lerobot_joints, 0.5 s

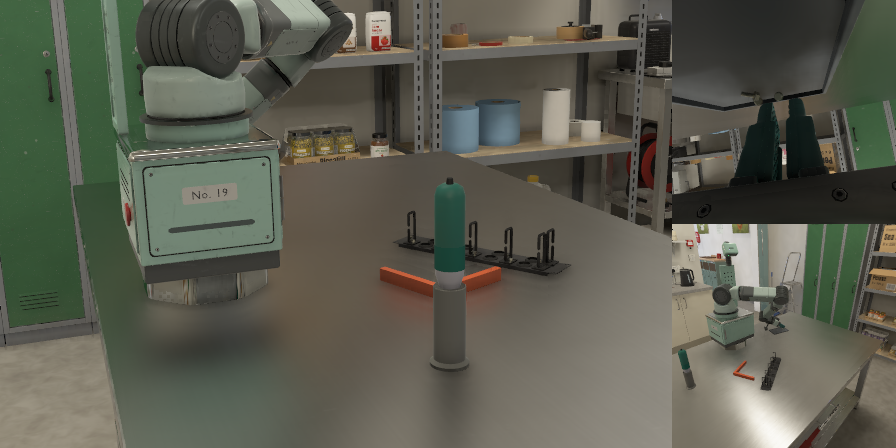R joints -40 86 42 126 4 -77 -50, 83 452 28, 24 79 -56, -96 29 1, 11. Camera -203 -1332 449, 29 92 -26, 95 -31 -3
{"j1.pos": -40.3, "j2.pos": 86.2, "j3.pos": 41.5, "j4.pos": 126.1, "j5.pos": 3.6, "j6.pos": -77.1, "j7.pos": -49.8, "grip.pos": 12}

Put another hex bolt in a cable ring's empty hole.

{"j1.pos": -40.4, "j2.pos": 86.8, "j3.pos": 41.0, "j4.pos": 125.5, "j5.pos": 3.0, "j6.pos": -77.0, "j7.pos": -49.6, "grip.pos": 0}
